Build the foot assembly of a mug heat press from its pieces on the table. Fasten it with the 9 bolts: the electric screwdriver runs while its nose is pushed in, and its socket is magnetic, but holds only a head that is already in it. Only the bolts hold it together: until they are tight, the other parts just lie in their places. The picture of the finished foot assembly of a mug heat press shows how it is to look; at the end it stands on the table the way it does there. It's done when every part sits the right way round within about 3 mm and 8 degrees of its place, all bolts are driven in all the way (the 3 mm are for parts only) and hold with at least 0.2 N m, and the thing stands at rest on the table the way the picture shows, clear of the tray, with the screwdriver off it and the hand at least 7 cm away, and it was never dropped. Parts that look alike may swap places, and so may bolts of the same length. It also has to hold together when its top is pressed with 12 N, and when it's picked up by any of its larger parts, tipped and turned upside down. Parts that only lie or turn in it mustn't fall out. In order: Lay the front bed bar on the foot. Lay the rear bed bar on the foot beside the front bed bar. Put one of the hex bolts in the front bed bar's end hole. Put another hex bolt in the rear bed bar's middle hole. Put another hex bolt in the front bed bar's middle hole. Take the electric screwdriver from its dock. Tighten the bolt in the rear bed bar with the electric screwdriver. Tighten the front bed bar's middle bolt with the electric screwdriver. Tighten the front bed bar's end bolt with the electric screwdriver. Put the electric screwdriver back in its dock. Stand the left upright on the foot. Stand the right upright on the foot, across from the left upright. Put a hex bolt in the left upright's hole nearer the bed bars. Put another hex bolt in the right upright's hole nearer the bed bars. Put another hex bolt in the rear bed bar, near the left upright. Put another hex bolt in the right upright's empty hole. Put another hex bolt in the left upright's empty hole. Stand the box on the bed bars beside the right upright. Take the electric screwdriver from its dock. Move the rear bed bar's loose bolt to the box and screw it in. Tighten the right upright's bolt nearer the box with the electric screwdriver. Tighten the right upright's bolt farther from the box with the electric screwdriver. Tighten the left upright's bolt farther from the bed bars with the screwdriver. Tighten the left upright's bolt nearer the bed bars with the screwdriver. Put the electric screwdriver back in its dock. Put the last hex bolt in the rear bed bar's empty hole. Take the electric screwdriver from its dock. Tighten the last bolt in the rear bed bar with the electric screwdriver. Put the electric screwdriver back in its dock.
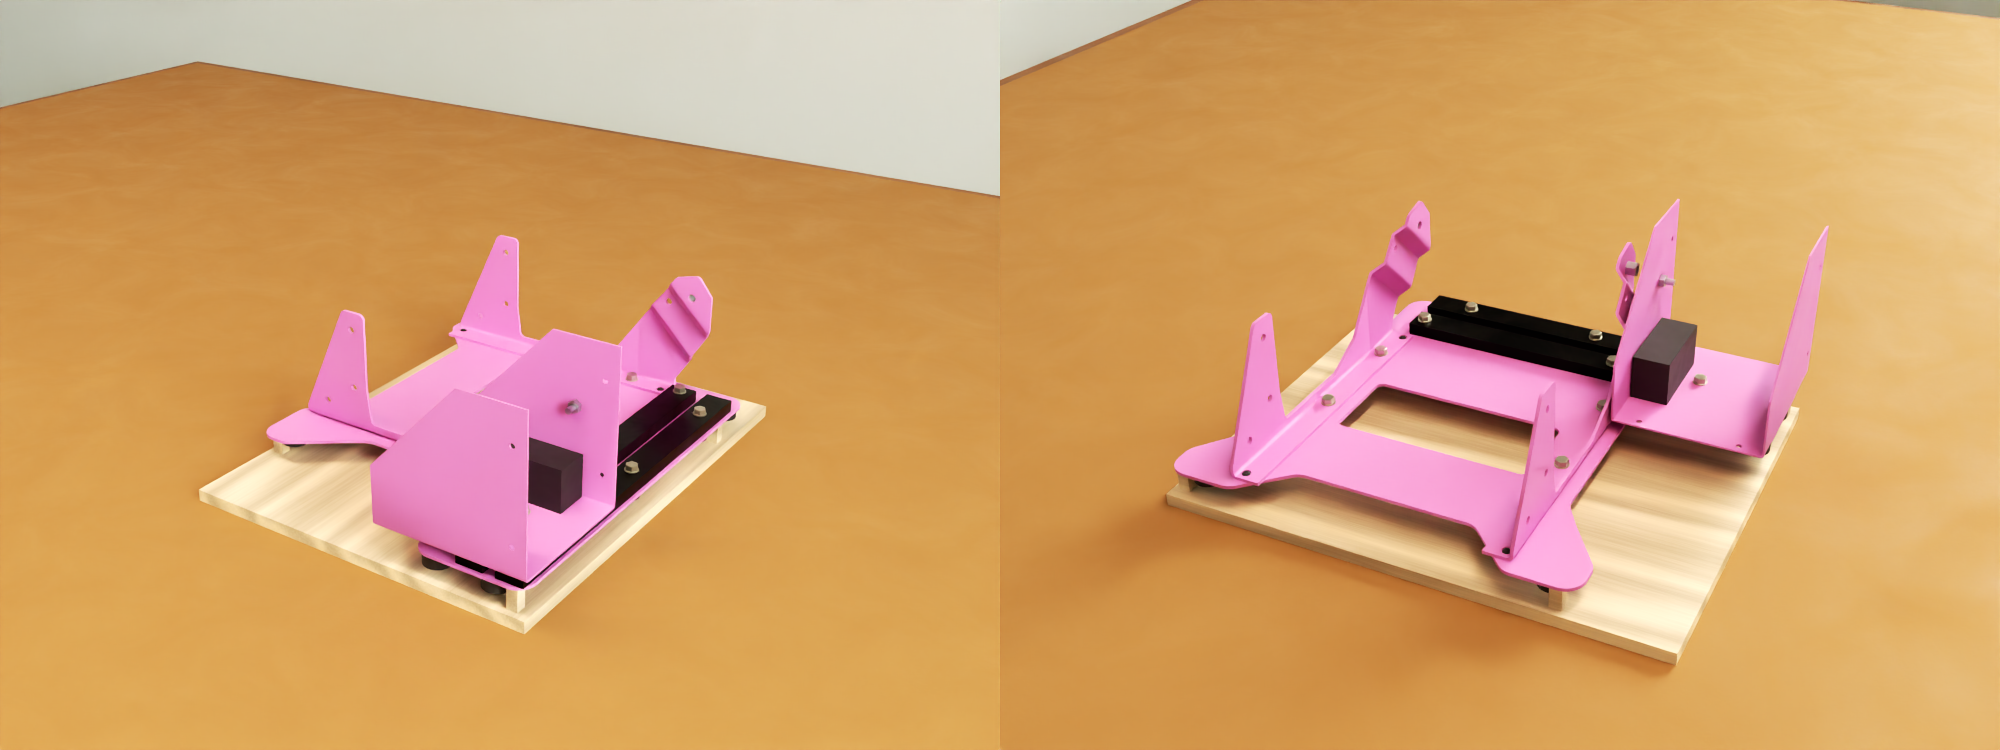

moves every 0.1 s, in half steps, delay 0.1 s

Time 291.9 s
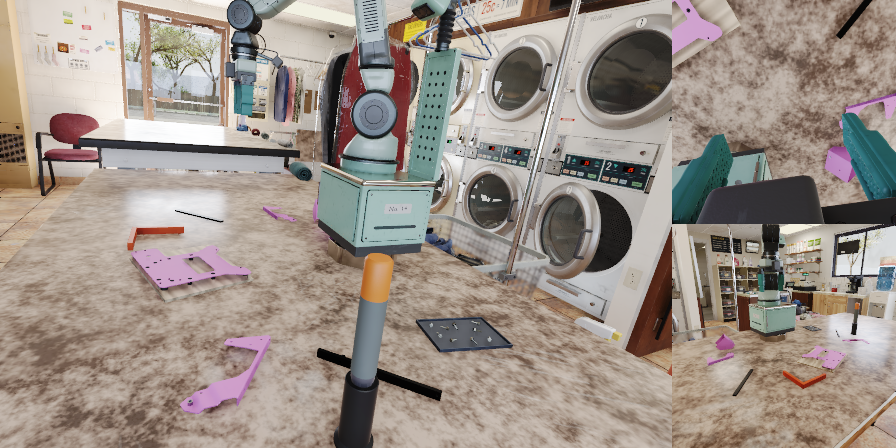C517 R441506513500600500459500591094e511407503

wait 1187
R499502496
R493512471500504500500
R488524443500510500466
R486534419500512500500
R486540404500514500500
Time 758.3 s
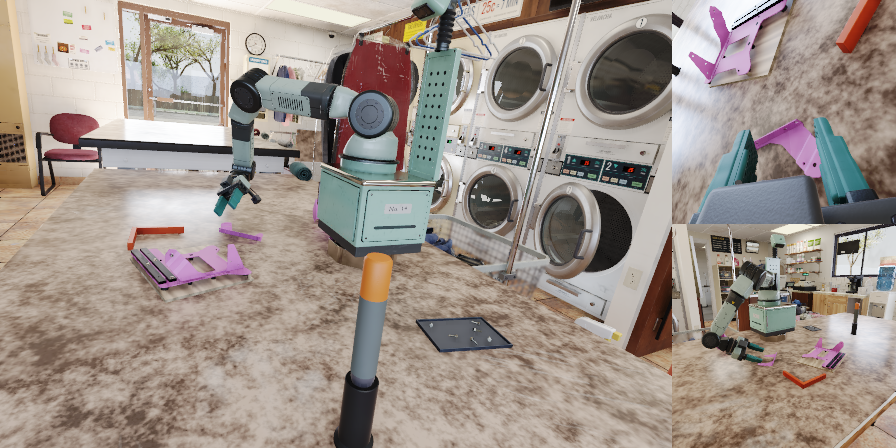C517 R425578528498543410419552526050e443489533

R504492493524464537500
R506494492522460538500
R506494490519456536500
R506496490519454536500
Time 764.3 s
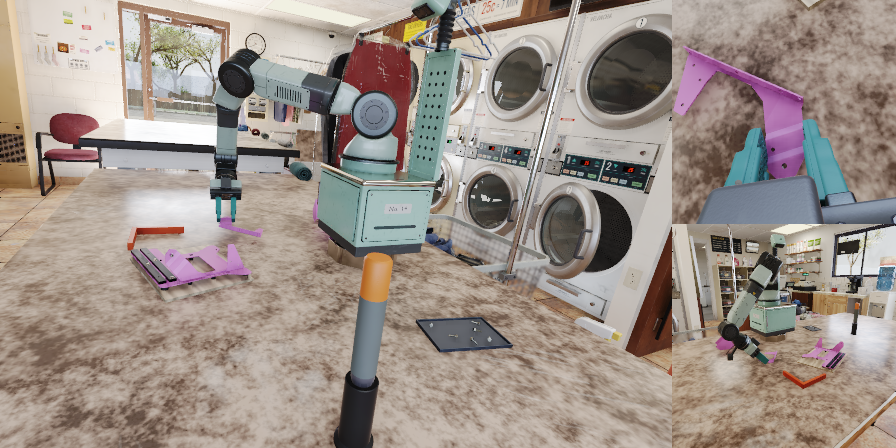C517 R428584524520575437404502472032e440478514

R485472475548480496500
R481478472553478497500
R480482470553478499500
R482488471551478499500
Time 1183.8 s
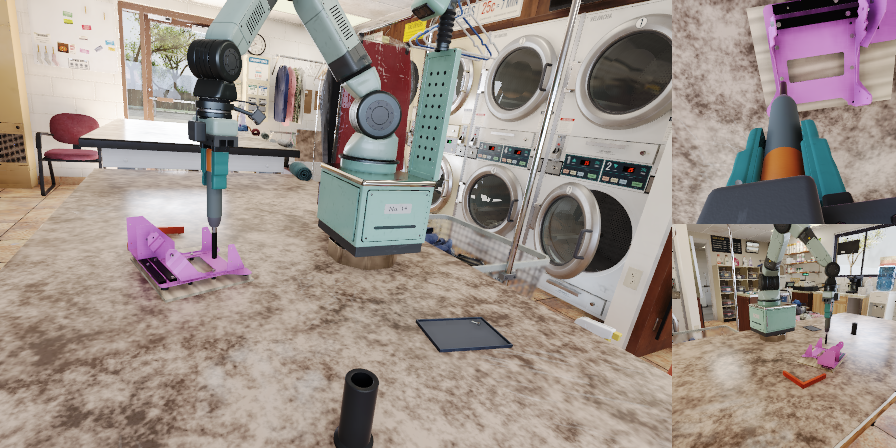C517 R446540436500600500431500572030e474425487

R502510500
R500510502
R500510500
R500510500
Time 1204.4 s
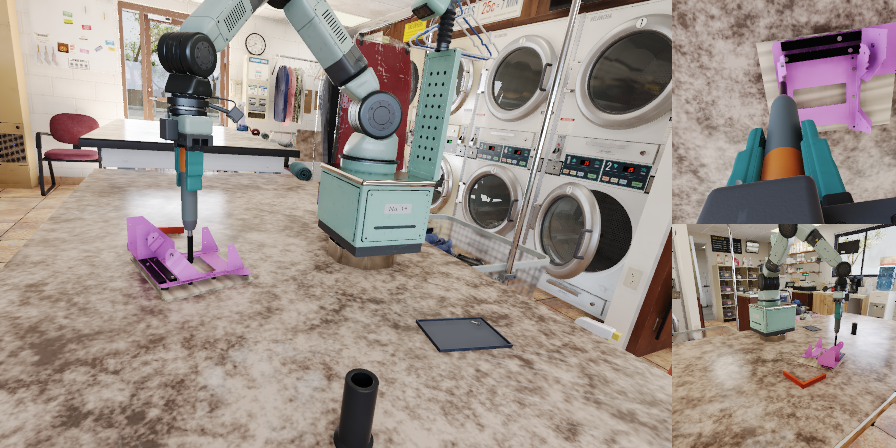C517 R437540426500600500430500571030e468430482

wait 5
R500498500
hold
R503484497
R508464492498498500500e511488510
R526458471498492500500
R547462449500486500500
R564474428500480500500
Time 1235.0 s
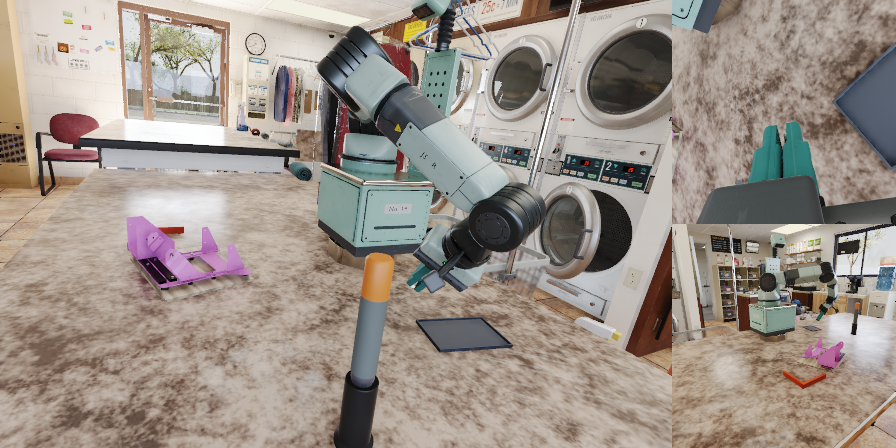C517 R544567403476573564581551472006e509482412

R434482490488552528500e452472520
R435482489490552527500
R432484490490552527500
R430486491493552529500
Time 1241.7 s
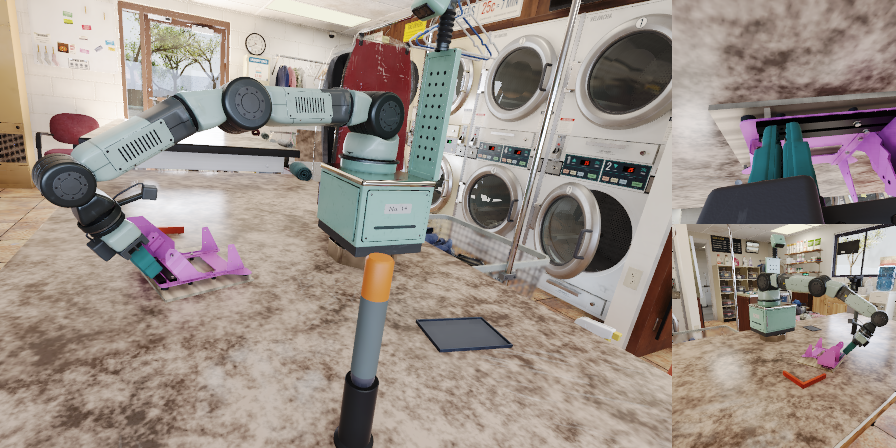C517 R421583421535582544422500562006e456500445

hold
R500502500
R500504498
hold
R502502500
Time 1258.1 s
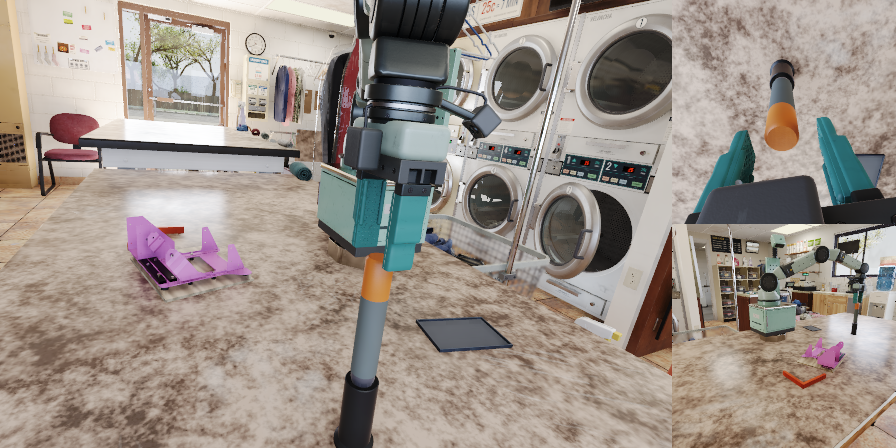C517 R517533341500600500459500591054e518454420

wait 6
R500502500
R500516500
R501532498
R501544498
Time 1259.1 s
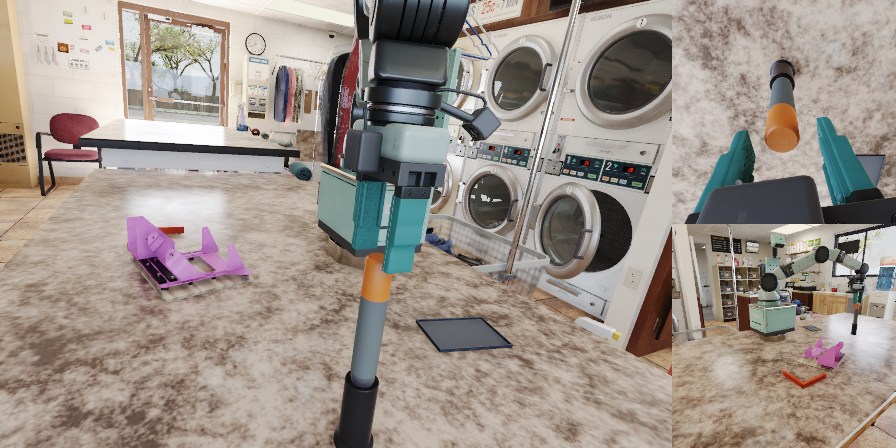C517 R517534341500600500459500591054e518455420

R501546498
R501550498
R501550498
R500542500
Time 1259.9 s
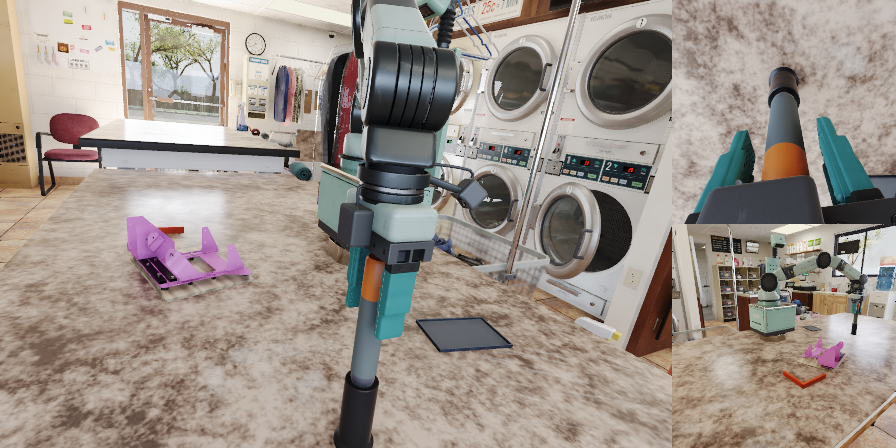C517 R518551340500600500459500591054e518463416

hold
R500500500500500500460
R500500500500500500460
R500500500500500500460
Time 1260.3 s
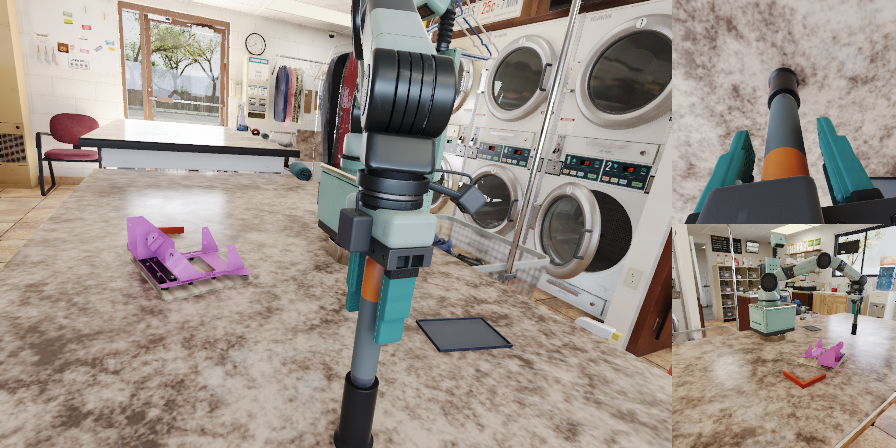C517 R518552340500600500459500591049e518463416

R500498500500500500466
hold
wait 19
R500486500
R500468500
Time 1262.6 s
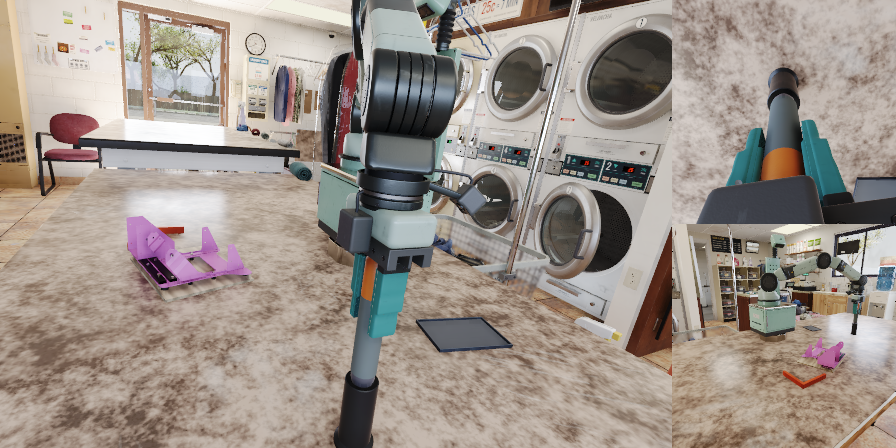C517 R518552340500600500459500591030e518463416

R500448500
R500438502
R500438502
R500440502
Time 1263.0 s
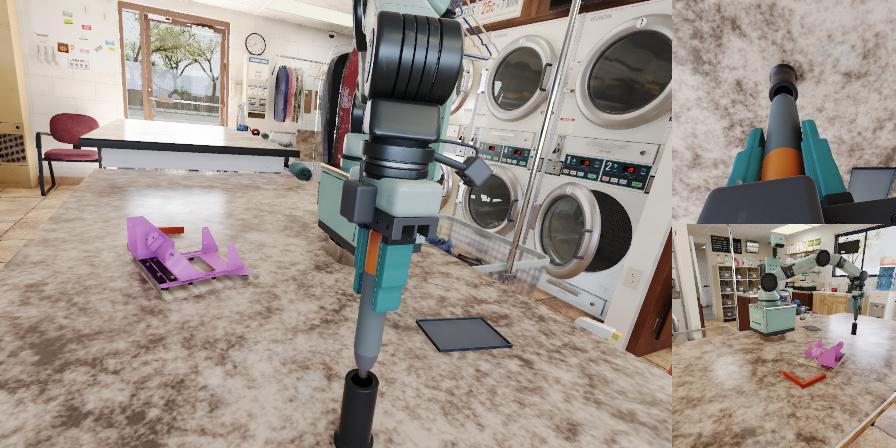C517 R518543340500600500459500591030e518459418

R500440500
R502438501
R491444504500502500500
R473454509500504500500
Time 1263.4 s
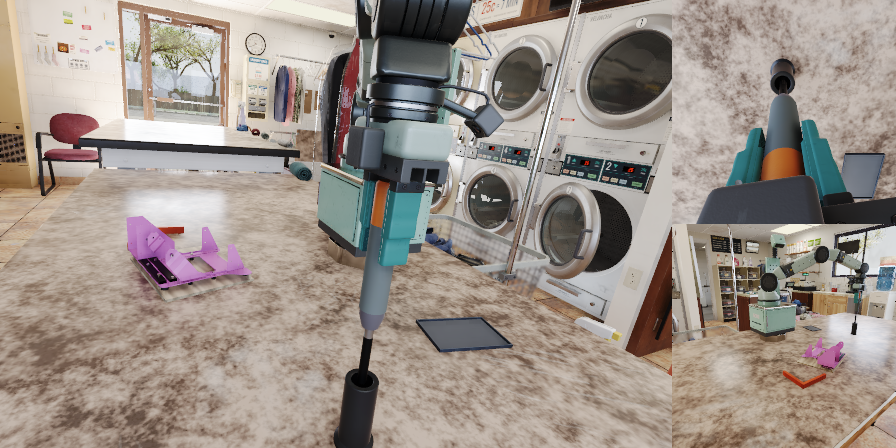C517 R518531341500600500459500591030e519454420

R442470515500508500500
R421488522500512500500e453484518
R398500530500516500500
R396504537500516498500
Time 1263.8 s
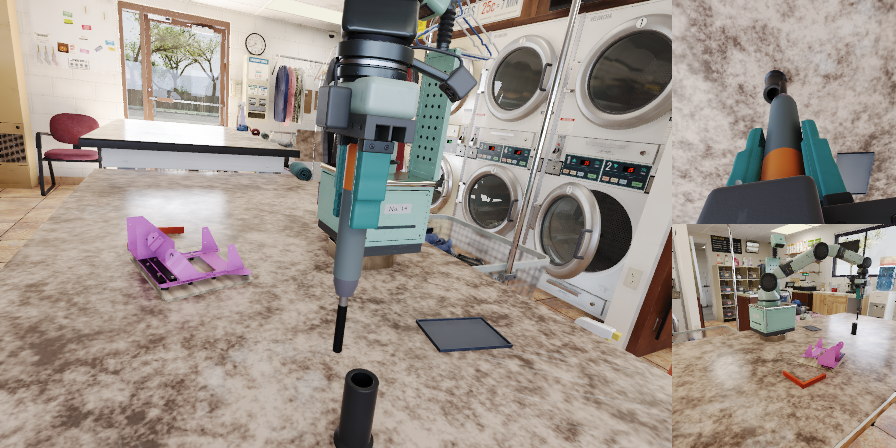C517 R507525344500600500464500593030e513450424

R396506545500516500500
R406506546502516500500
R407510550502516500500
R409512556500516500500
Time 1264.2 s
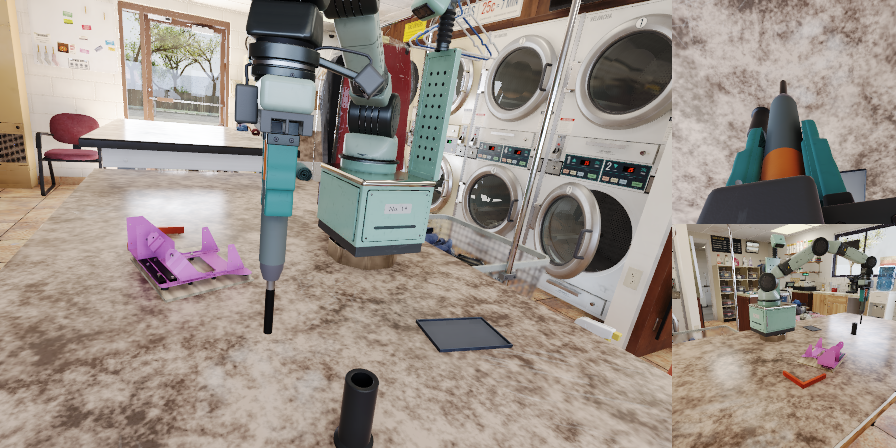C517 R486526352500600500476500597030e503446429

R406510561500518502500
R405508563500518500500
R409506564500516500500
R414506567500516500500
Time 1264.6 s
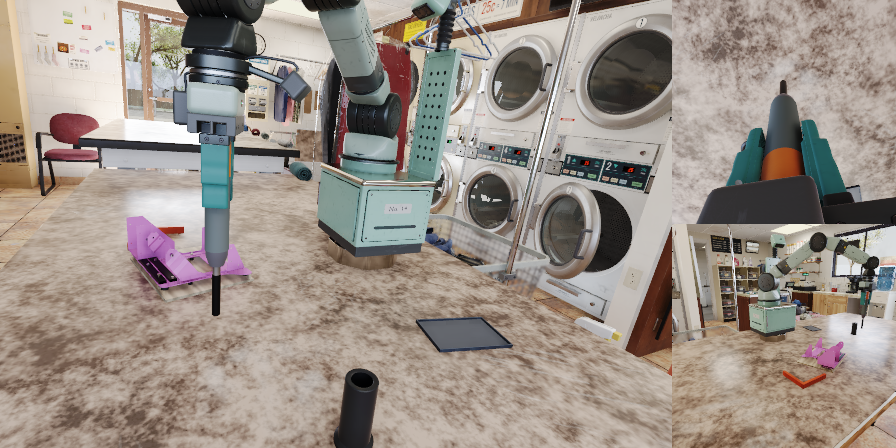C517 R467529364500600500488500599030e494442436

R423508569502518500500
R424510575502518500500
R431510577500518500500
R429506580500518500500
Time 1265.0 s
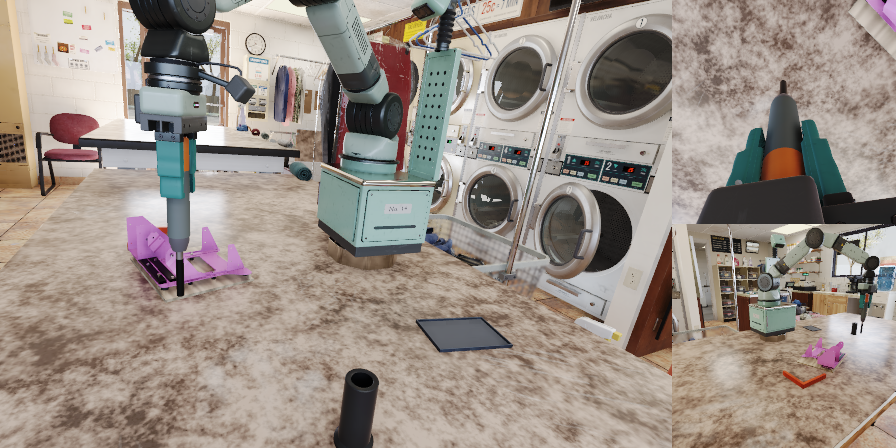C517 R450531378501600500500500600030e487439443

R432506583500518500500
R435508586500518500500
R443508586500518500500
R447508594502518500500
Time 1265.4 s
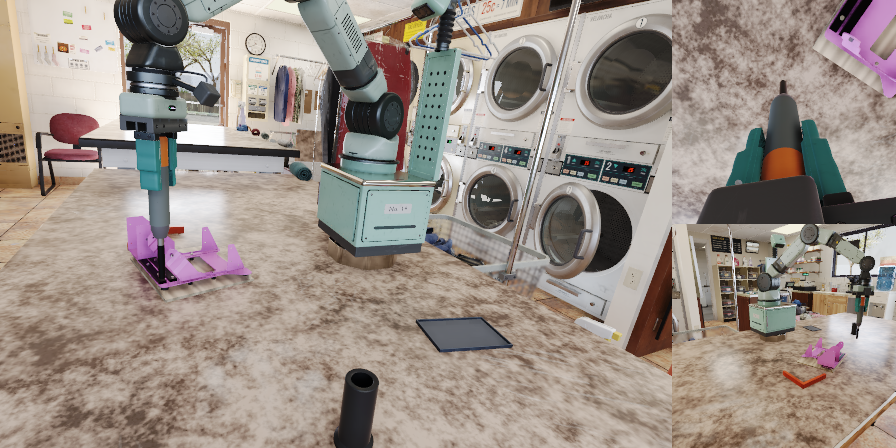C517 R436533395501600500513500599030e481436451

R455510592500516500500
R456510594500516500500
R468514576500514500500
R480516552500510500500
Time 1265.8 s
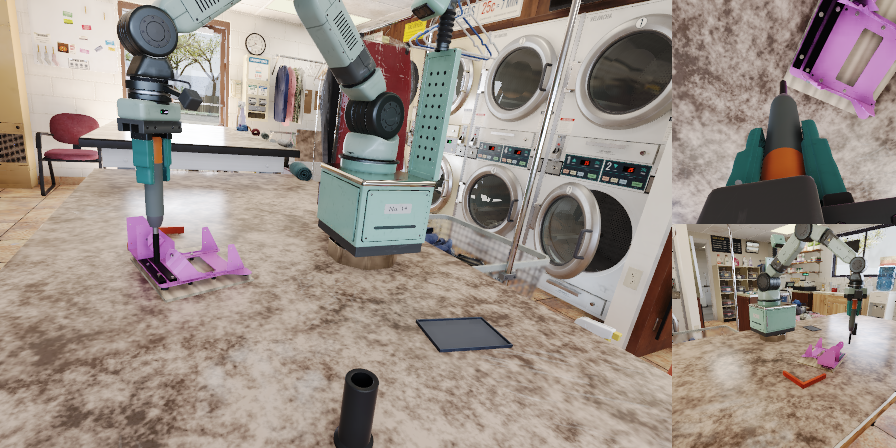C517 R426536414501600500525500597030e477433460

R493512529
R497504511
hold
hold
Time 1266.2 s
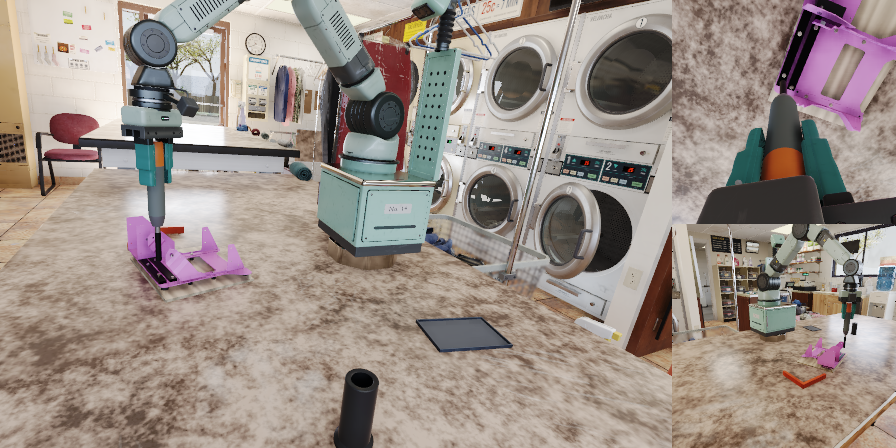C517 R423538422501600499529500596030e476432463

hold
R500498500
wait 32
R500502500
R499506502
R499508504
R499508502
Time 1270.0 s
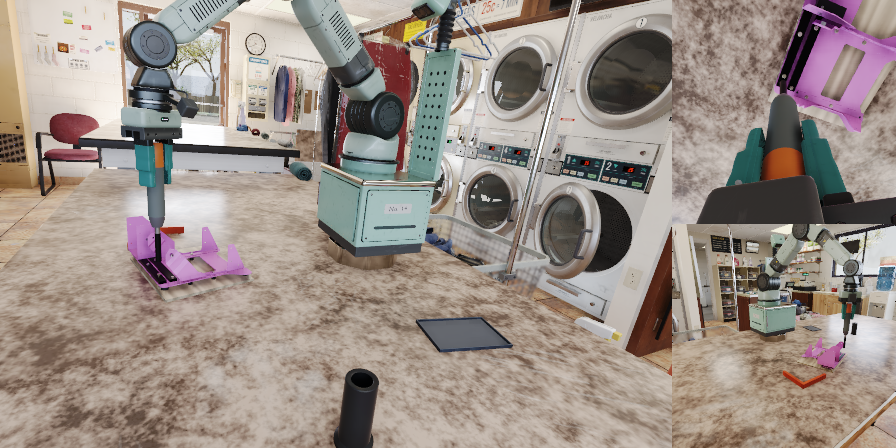C517 R423539422501600500529500596030e475433463

R499508502
R499508502
R497510505
R499510502
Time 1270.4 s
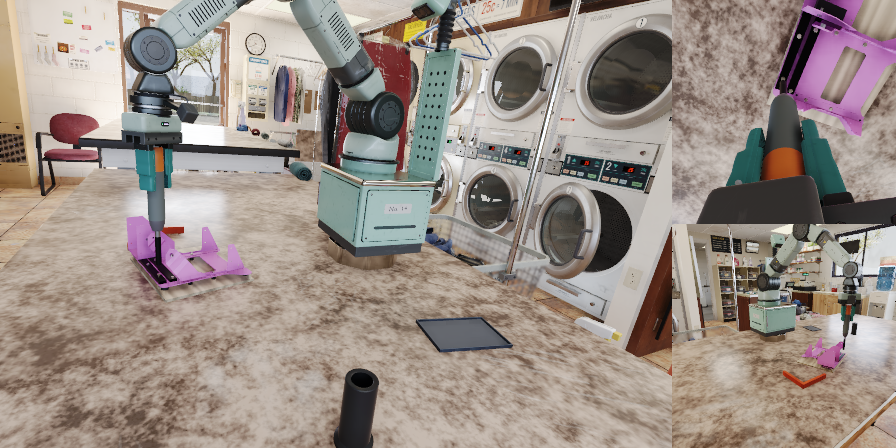C517 R423541423501600500529500596030e475433463

R499510502
R498510500
R498510500
R498508500
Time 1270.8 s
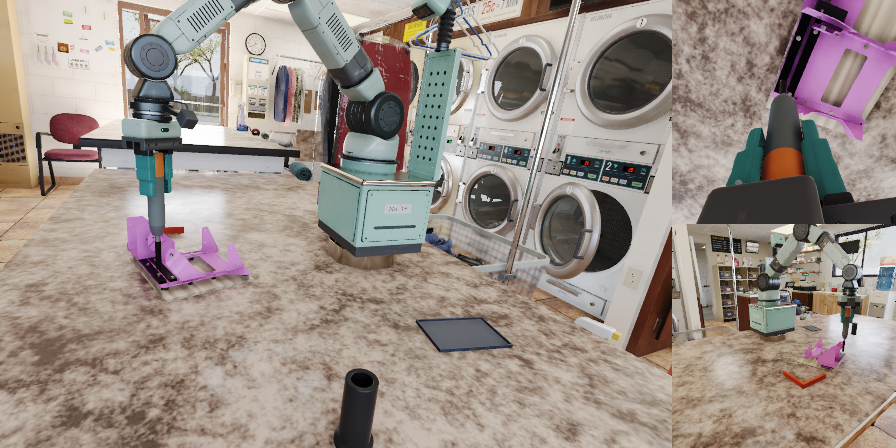C517 R423544423501600500529500596030e473435462

R498506500
R500506500
R500506500
R502506500
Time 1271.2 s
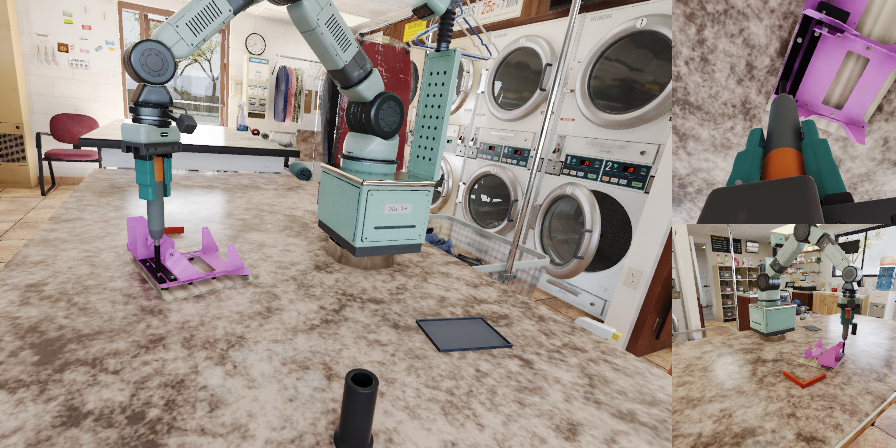C517 R422545423501600500529500596030e473436462

R502508500
R502510500
R502512500
R502512500
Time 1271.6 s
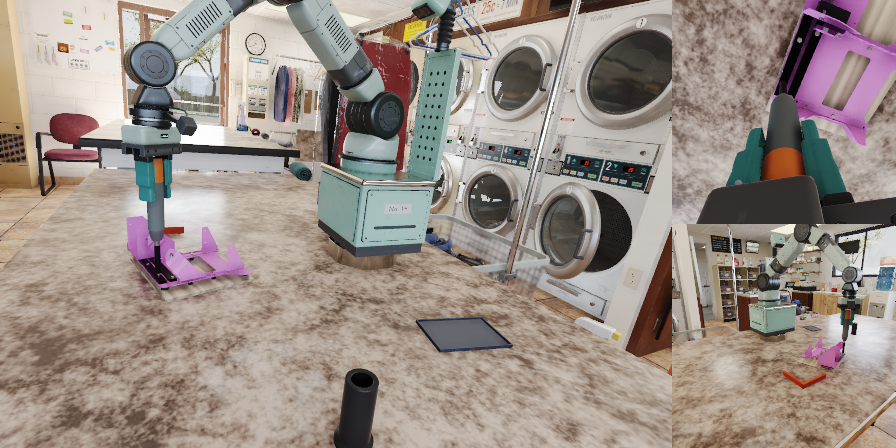C517 R422546423501600500529500596030e473436461

hold
R502510500
hold
hold
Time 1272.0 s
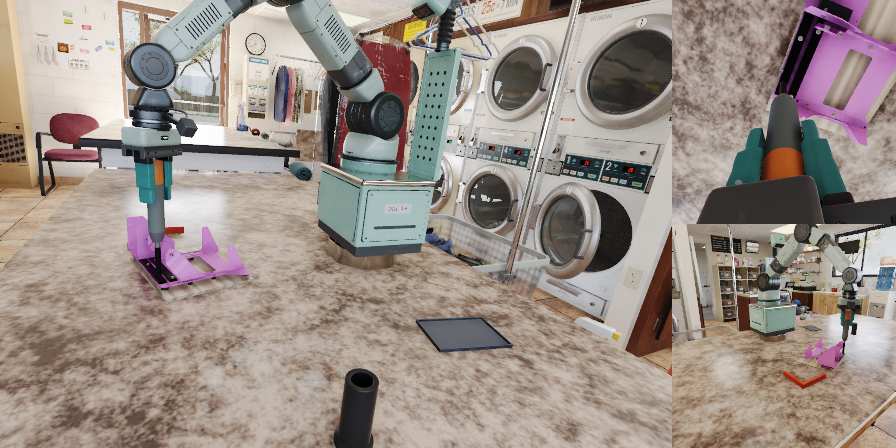C517 R423547423501600499529500596030e472436461

hold
R500508502
R502508501
hold
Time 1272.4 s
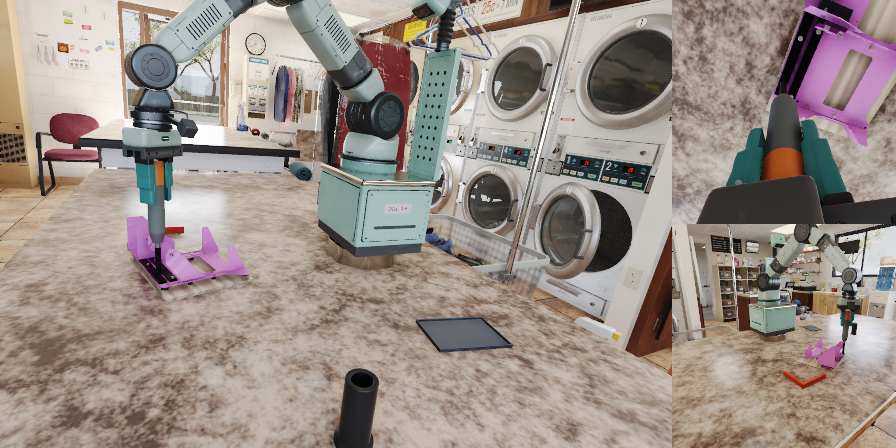C517 R423547423501600499529501596030e472436461

hold
R500508502
hold
hold
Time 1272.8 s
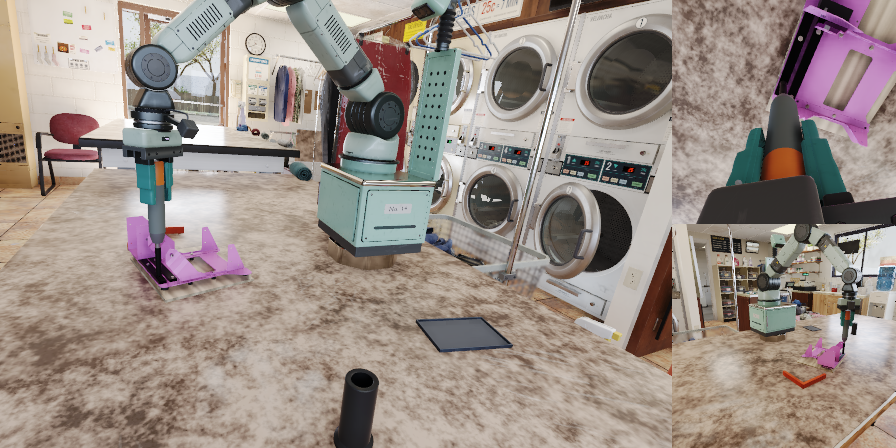C517 R423547423501600499529501596030e472436461

hold
R500508502
hold
hold
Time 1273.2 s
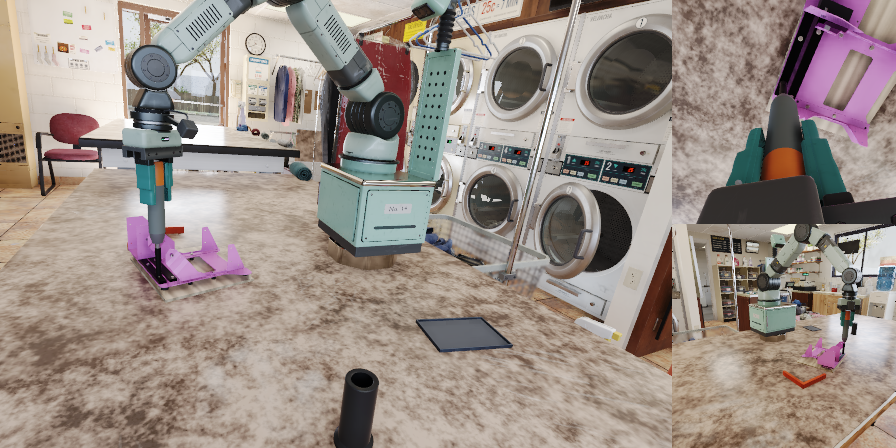C517 R423547423501600499529501596030e472436461

hold
hold
R500508502
hold
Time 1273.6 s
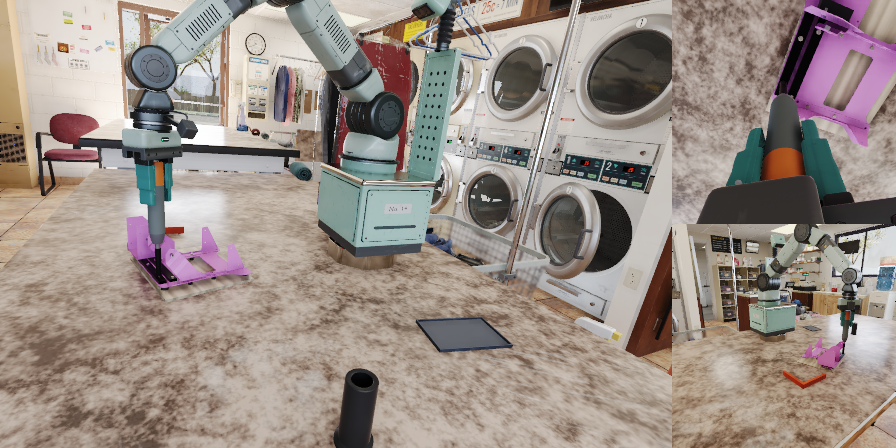C517 R423547423501600499529501596030e472436461

hold
hold
hold
R500508500
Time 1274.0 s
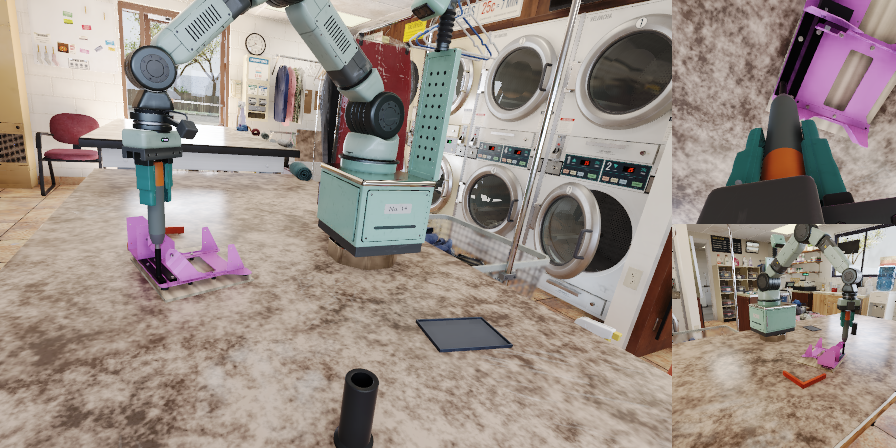C517 R423548423501600499529501596030e472436461

hold
hold
hold
R500508502
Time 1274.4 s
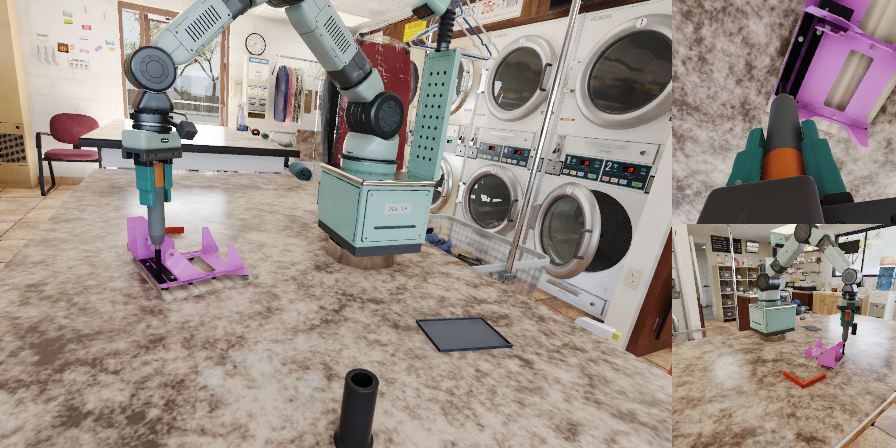C517 R423548423501600499529500596030e472437461

hold
R500508502
R500508502
hold
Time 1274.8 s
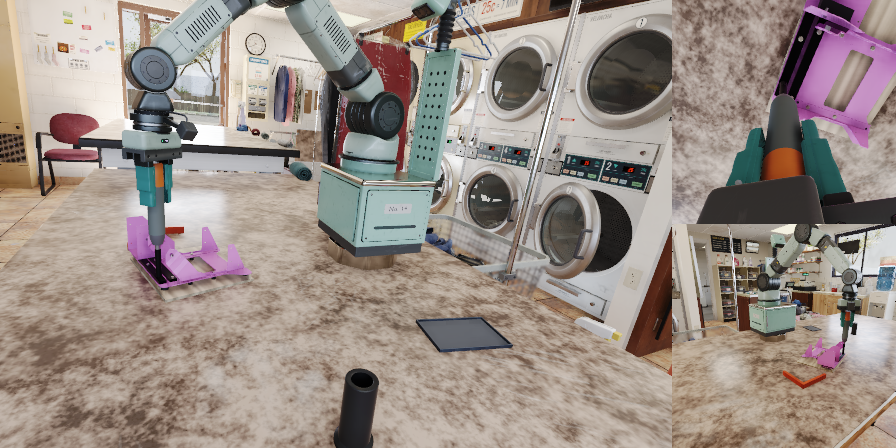C517 R423548423501600499529500596030e472437461

hold
hold
hold
hold
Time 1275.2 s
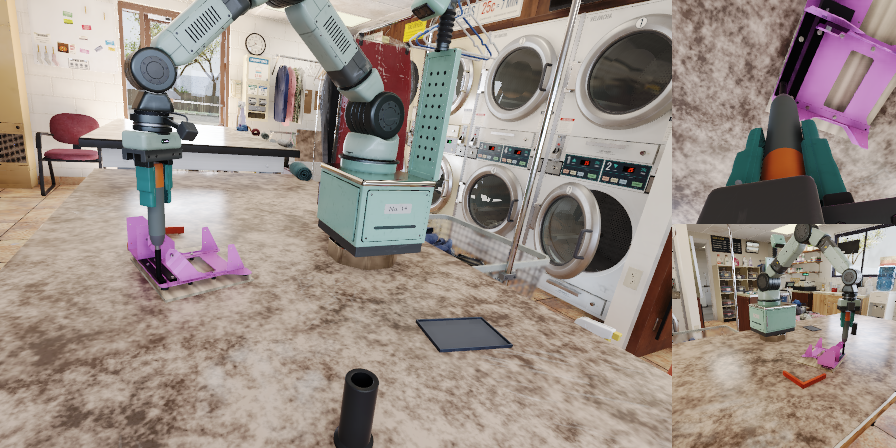C517 R423548423501600499529500596030e472437461

hold
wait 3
R500482502
R501444504
R499436504
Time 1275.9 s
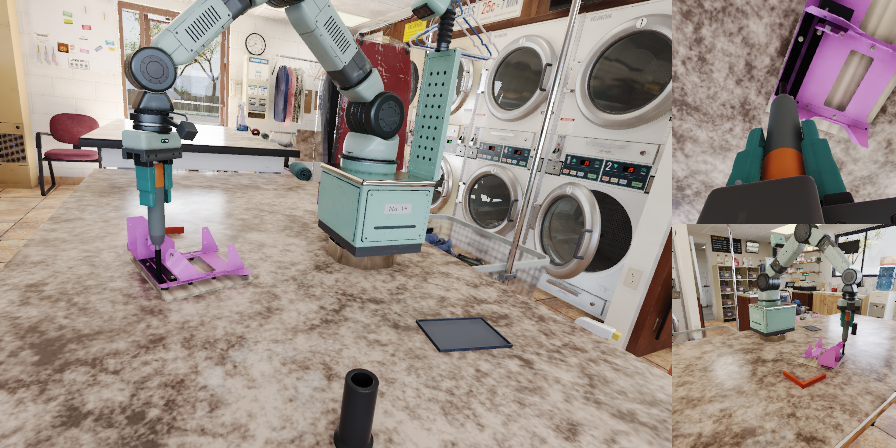C517 R423547423501600499529501596030e472436461

R500462500
R500490500
hold
hold
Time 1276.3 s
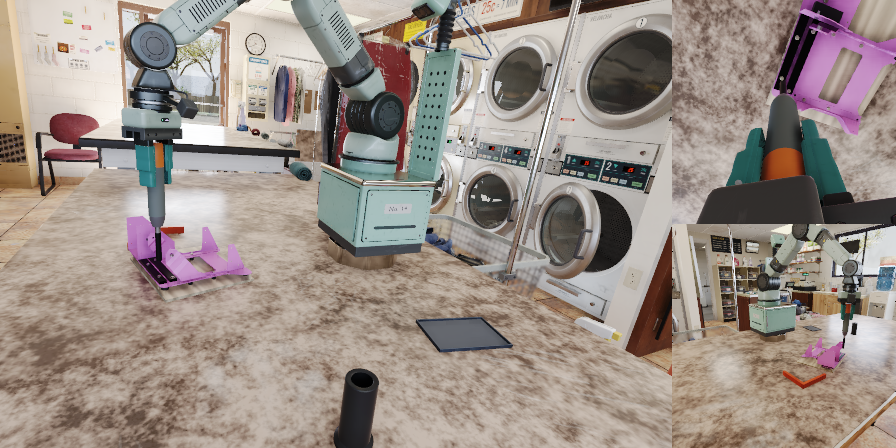C517 R423539423501600500529500596030e475432463

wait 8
R500490500
R502468500
R505444497
R512430489500498500500
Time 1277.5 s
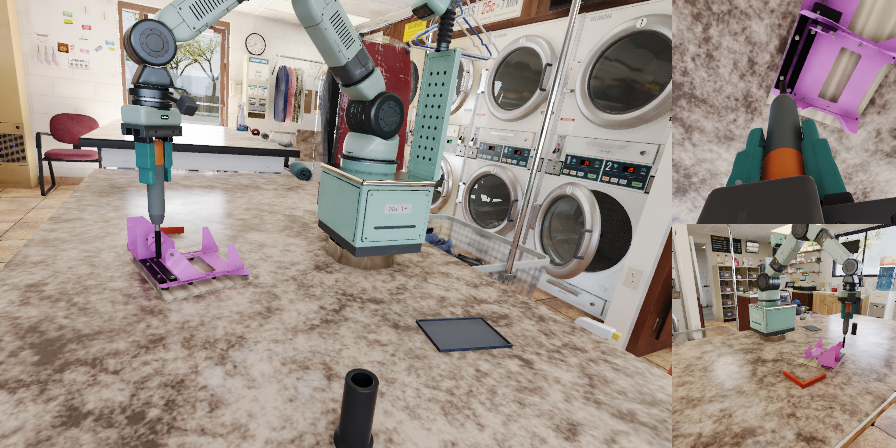C517 R423537423501600500529500596030e476431464

R523434478500496500500
R544456460500490500500
R562482443500484500500
R576498435500482500500
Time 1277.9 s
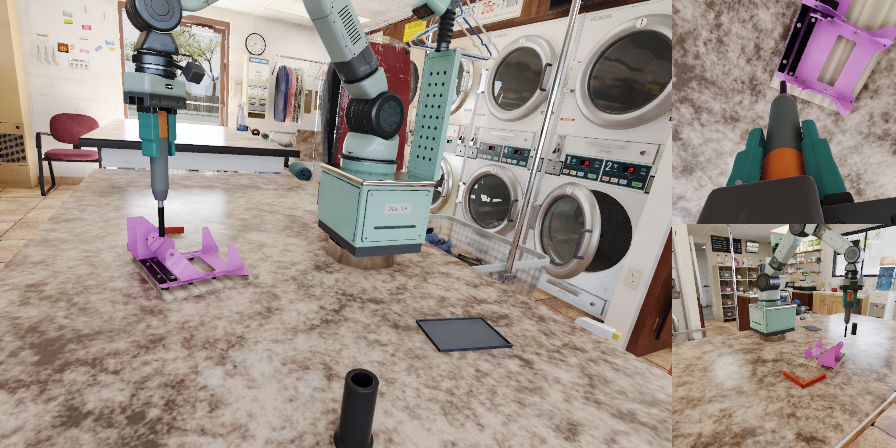C517 R428524419501600499526500597030e482426465

R584502431500480500500e526496479
R581500430500480500500
R578498427500480500500
R578498425500480498500
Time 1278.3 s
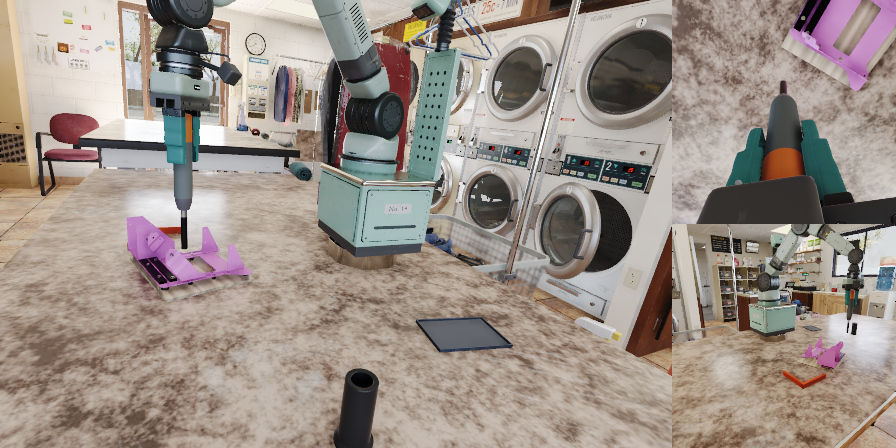C517 R444524405500600500512500599030e488425460

R579498422500480498500
R579494422500482500500
R581494422500482500500
R583496421500480500500
